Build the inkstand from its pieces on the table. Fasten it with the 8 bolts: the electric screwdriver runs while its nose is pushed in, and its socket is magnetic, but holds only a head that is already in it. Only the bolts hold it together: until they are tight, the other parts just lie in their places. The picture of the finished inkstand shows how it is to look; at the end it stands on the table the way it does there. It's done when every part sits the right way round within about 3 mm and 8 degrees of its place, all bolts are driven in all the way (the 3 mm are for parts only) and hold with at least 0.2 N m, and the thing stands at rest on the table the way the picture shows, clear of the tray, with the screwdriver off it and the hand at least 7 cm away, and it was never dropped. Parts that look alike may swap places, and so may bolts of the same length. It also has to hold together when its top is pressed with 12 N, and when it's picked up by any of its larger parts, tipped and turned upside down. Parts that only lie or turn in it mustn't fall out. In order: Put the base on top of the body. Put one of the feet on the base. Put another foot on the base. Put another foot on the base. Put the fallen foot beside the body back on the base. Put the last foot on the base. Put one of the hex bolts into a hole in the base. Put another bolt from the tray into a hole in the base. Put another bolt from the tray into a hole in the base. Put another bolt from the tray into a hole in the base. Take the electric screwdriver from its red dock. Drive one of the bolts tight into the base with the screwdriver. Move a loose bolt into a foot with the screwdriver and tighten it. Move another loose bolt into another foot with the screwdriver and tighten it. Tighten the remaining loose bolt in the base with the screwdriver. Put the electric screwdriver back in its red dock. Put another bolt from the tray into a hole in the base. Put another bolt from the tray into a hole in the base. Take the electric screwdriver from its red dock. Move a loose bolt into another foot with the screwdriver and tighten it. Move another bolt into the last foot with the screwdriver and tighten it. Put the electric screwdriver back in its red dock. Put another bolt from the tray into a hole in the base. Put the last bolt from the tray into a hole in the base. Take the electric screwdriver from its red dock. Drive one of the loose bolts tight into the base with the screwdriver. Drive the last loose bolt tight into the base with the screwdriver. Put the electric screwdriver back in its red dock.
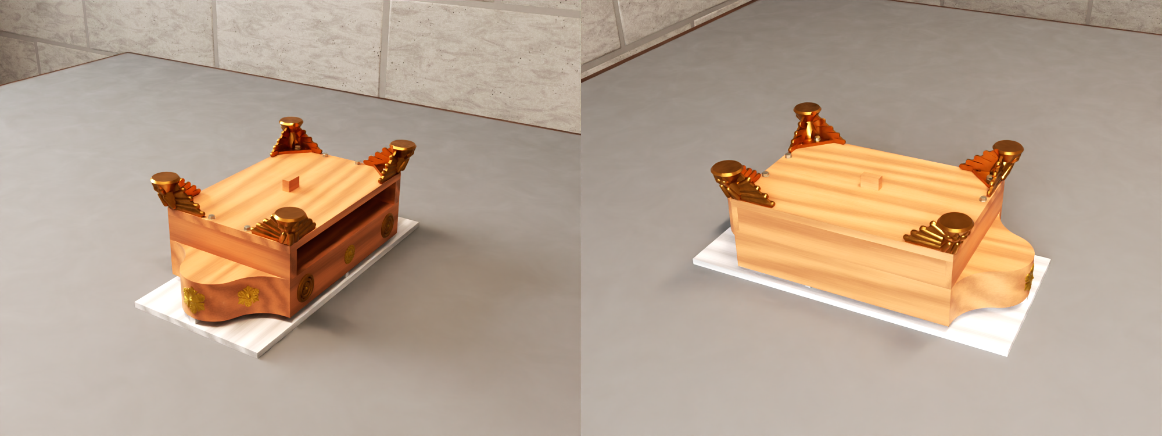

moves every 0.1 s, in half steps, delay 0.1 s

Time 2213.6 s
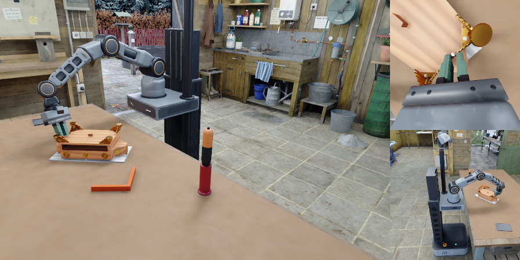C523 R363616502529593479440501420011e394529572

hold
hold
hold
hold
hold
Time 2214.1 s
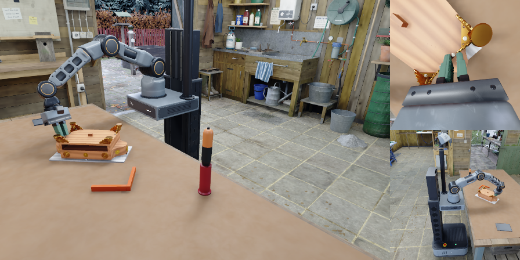C523 R363616502529593479440501420011e394529572

hold
hold
hold
hold
hold
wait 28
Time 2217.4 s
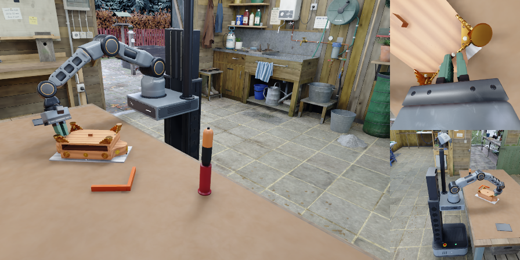C523 R363616502529593479440501420011e394529572

hold
hold
hold
hold
hold
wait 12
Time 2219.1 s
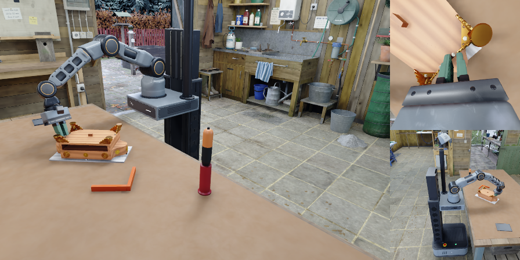C523 R363616502529593479440501420011e394529572

hold
hold
hold
hold
hold
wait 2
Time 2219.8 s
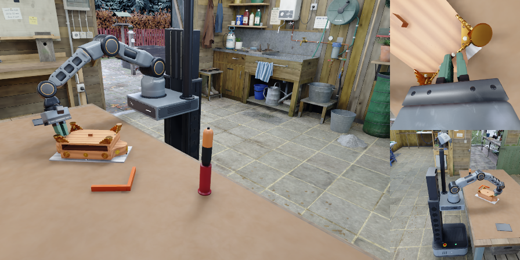C523 R363616502529593479440501420011e394529572

hold
hold
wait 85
R500498500
R500492500
R495484504500502500500
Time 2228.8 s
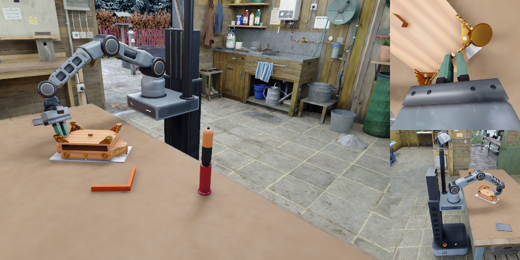C523 R363615502529593479440501420011e394529572

R488478509503508499504
R476480521507520500500
R464482529510532499500
R449488546515544498500
R434496559518554497500
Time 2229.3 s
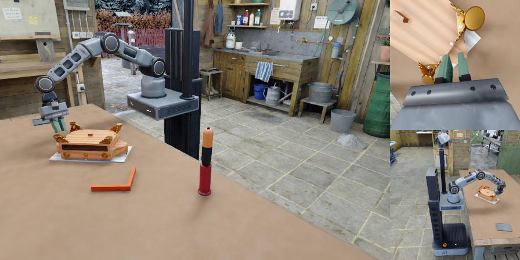C523 R357611507526594479427505431015e393525576

R425506570521560496500
R421508574521564496500
R420510578523566497500
R421510581523564497504
R423510585523564497500
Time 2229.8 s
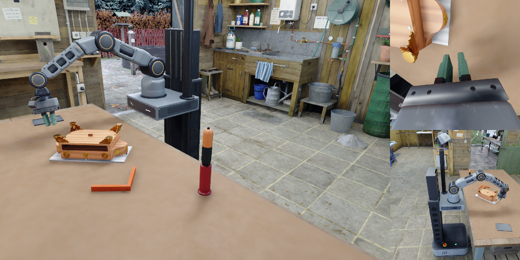C523 R337612526519597485403516483015e385526583

R426510588521564496500
R430512593521562496500
R433512595521560496500
R437514600520556498500
R442514605520554498500
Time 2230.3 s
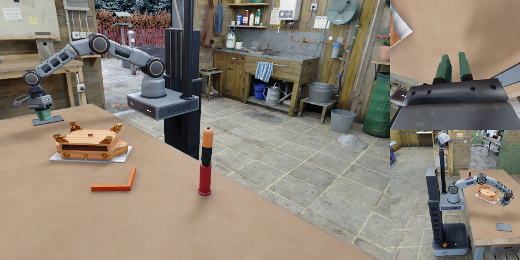C523 R319615549516599494410517540019e376530592

R451516608520552498500
R458518608517550499505
R466518608515546498500
R468520611515542498500
R475520611514538499500
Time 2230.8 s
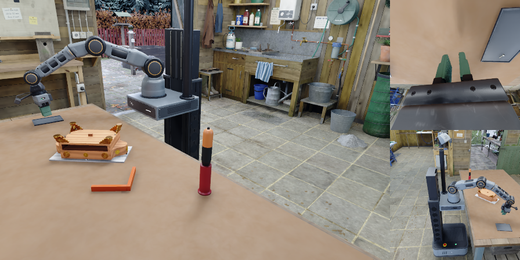C523 R307619577517599502437509577019e369533604

R480518611513536498503
R485520603510532499500
R490524590510526499500
R495530567507520500500
R497532545505512499500
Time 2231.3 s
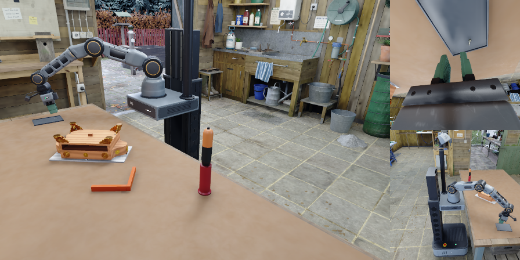C523 R303625604519598507461501592022e366536615

R497530524503506499500
R498528511
R499522502
R498516499
R498508499
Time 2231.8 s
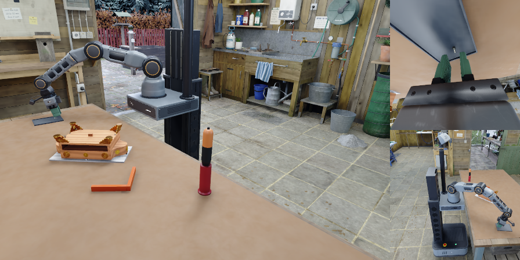C523 R302632608520598508465500594022e364541616

hold
hold
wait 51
R500500500500500500496
hold
R499500502500500500490
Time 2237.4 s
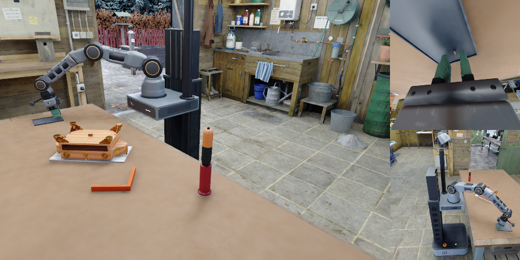C523 R302633608520598508465500594018e364541616

R499502502
R496504502
R497504501
R499506502
R500506500
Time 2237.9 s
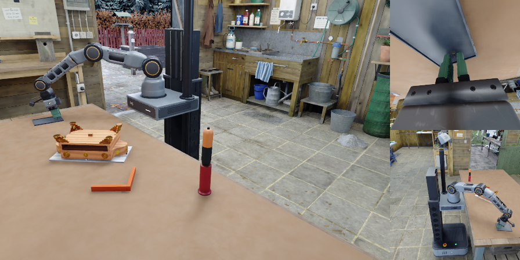C523 R301634608520598508465500594012e364542616

R500506500500500500503
R500504500
R500506500
R500506500500500500495
R500506500
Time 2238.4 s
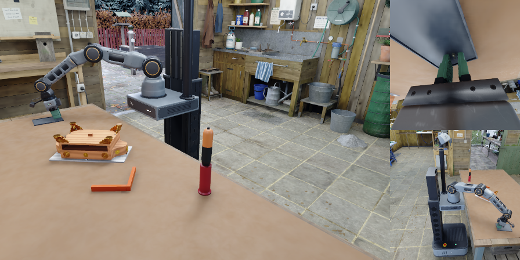C523 R301635608520598508465500594015e363543616

hold
R500504500500500500505
hold
R500500500500500500514
hold
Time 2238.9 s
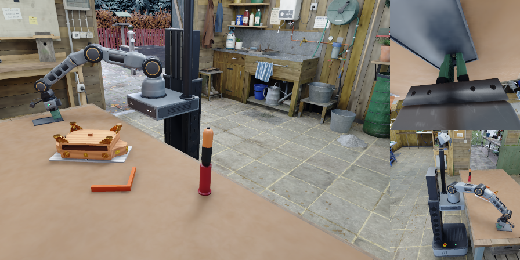C523 R301635608520598507465500594010e363543616

hold
hold
R500500500500500500503
R500500500500500500491
hold
hold
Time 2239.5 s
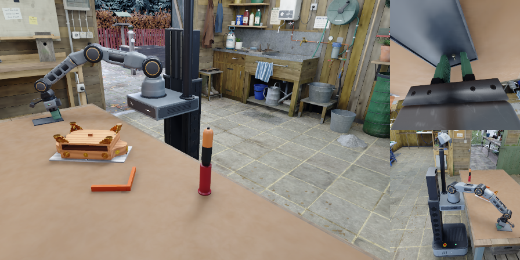C523 R301635608520598507465500594021e363543616

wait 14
R500500500500500500489
hold
hold
hold
hold
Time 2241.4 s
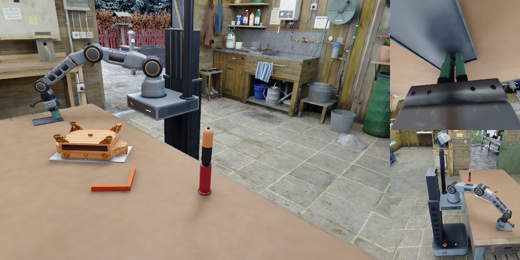C523 R301635608520598507465500594006e363543616

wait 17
R502498501
R502494501
R500490500500498500500
R497488501500492500500
R497488501500480500500
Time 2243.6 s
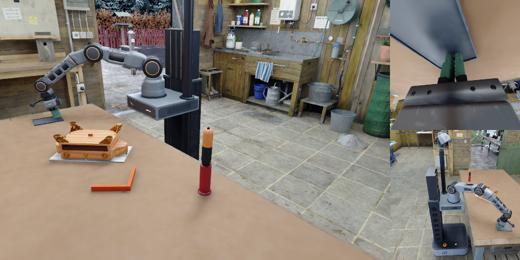C523 R301634608520598508464500593006e364542616

R499488502502470501500
R499492502502458501500
R498496503500448500500
R498498503500442500500
R498498503500438500500
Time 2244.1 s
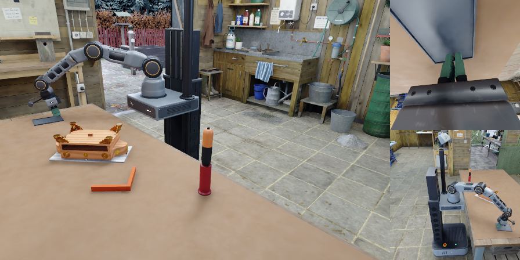C523 R301632609516598514434500575006e365539615

R498500503500436500500
R496500502500436500500
R496500502500436500500
R497500501500436500500
R496500502500440500500
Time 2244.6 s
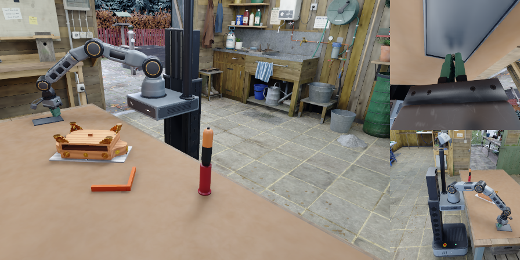C523 R300632610506598520404500527006e366535614

R497502501500444500500
R499506502500454500500
R499508502500466500500
R499510502500478500500
R498510499500488500500
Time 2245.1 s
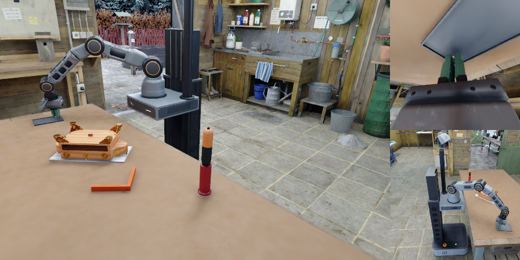C523 R300633610498598521401501486006e367533613

R500508500500494500500
R500504500
hold
hold
hold
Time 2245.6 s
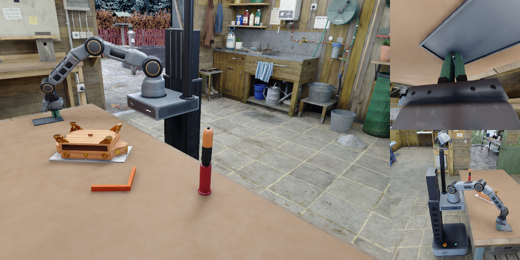C523 R299635610497598520402501482006e367534613

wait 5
R500502500
hold
R500504500
R500504500
R500506500
R500506500
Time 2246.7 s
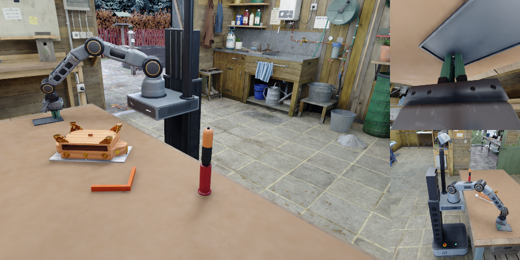C523 R299635610497598520402501482006e366534613

hold
R500500500
hold
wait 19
R500500500500500500514
R500500500500500500505
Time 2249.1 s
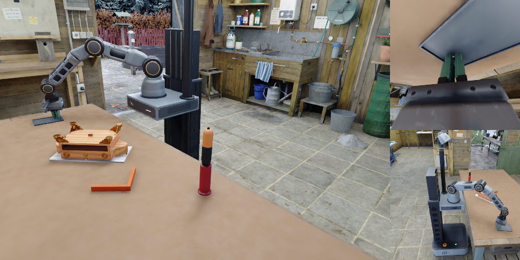C523 R299635610497598520402501482006e366534613

hold
hold
hold
hold
hold
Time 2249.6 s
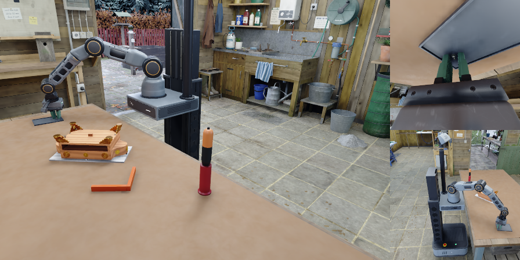C523 R299635610497598520402501482011e366534613

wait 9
R500498500
R500496500
R500492500502500501500
R500488500504500500504
R500486500513500501500
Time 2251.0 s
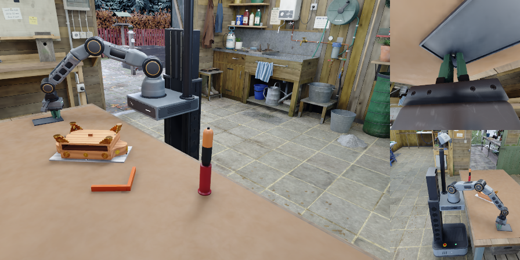C523 R299634610497598522402501482011e367533613

R502488501522502502500
R502492501535502505500
R500494500544502505507
R498494499550502507500
R500494500553502509500
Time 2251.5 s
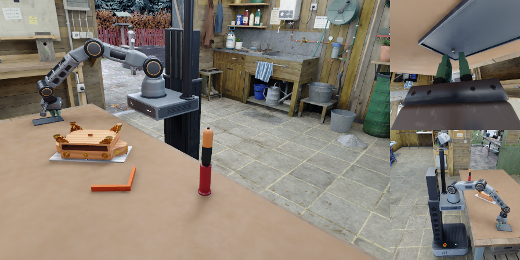C523 R299631610493586551401502484018e367538605

R500492500552500510500
R499492497550500509504
R499490497546502509500
R502492497540502508500
R502494497529500506500
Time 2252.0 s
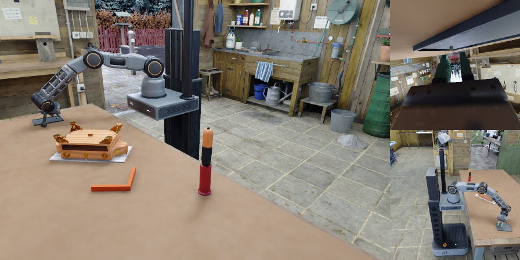C523 R299629610488556582401500485022e368550597

R501498498518500501500
R500498500509500501500
R500498500502500501504
R500500500500500500500
hold
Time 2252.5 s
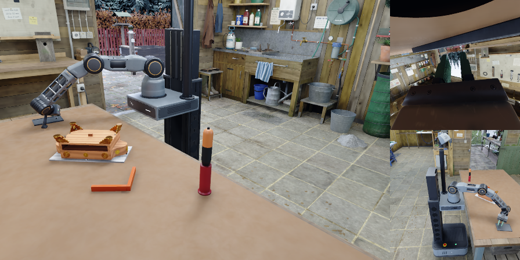C523 R299628609487549586401500485024e368554595

hold
R500500500500500500497
hold
hold
hold
hold
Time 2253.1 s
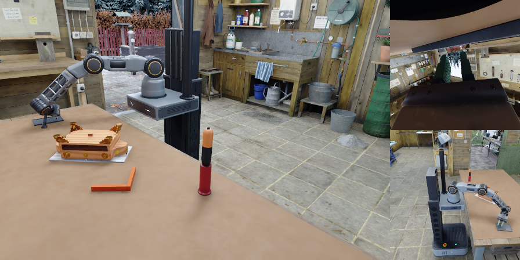C523 R299628609487549586401500485023e368554595

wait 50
R502502501500500500496
R502504501
R501506498500500500489
R501508498
R501508498500500500487
R501508498
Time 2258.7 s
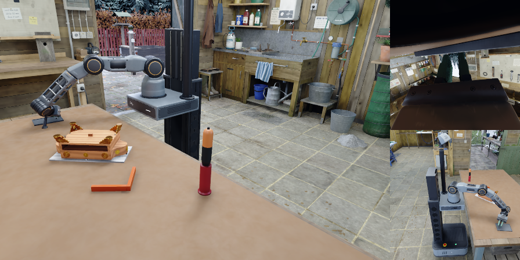C523 R300630609487549586401500485010e368555595

R501506498
R500506500
R500504500
R502506501
hold
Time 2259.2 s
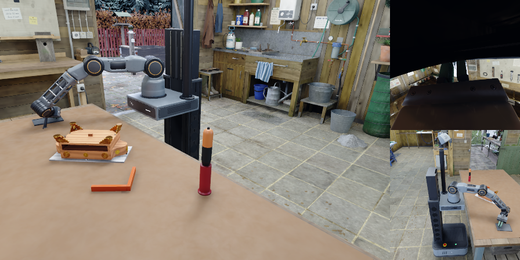C523 R300632609487549586401500485010e368556595

R500506500
hold
R500504500
hold
hold
R500500500
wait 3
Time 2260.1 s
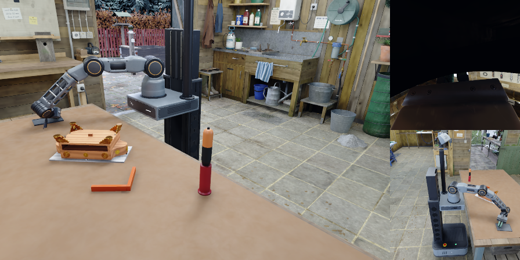C523 R300632609487549586401500485010e368557595

hold
hold
hold
hold
hold
hold
hold
hold
hold
hold
hold
hold
hold
hold
hold
hold
hold
hold
hold
hold
hold
hold
hold
hold
hold
hold
hold
hold
hold
hold
hold
hold
hold
R500500500500500500490
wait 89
R500498500
R500492500
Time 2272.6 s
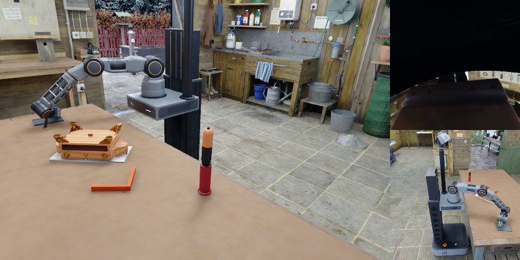C523 R300632609487549586401500485006e368557595

R504484498
R510478492496502502500
R522472478491506504500
R538466464487508506500
R554466449481512508500
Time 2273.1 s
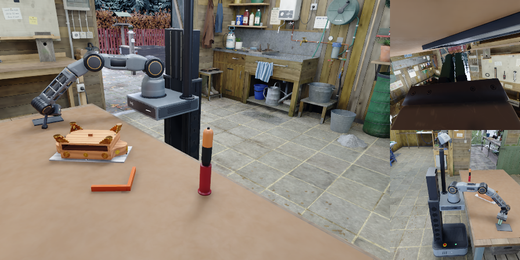C523 R304626605488554584401497488006e370547593

R569470436476516509500
R580474429473518510500
R585474425472518511500
R589474423472520511500
R587476422472520511500
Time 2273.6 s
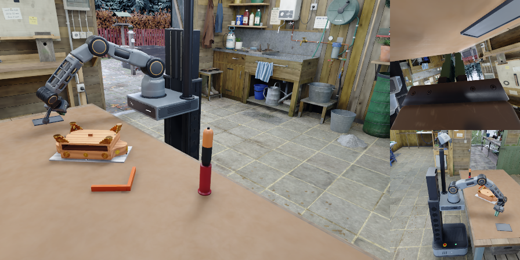C523 R324619587493570571401486505006e380528588

R586476423470520510500
R586476423470520510500
R585476421470520510500
R586478419472520511500
R584478418471520513500
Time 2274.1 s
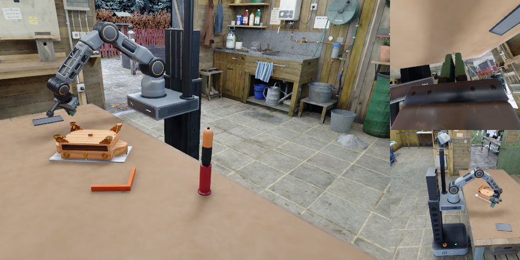C523 R347613567495585552406479526006e394513585

R584480418469520512500
R584482418470520510500
R586484419470518510500
R584484418469518512500
R584486418469520512500
